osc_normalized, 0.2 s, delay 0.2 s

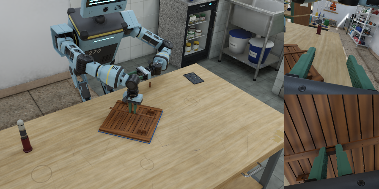R 651 -80 73, 0 0 -100, -78 -62 0, 17. L 447 43 167, 0 -100 0, -100 0 0, 60. Base. Camera 1790 -829 1143, -67 48 -57, 57 82 3

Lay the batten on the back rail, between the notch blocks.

[0.002, -0.002, -0.027, 0.000, 0.005, -0.004, 1.00, 0.000, 0.000, 0.000, 0.000, 0.000, 0.000, -0.09, 0.000, 0.000, 0.000]
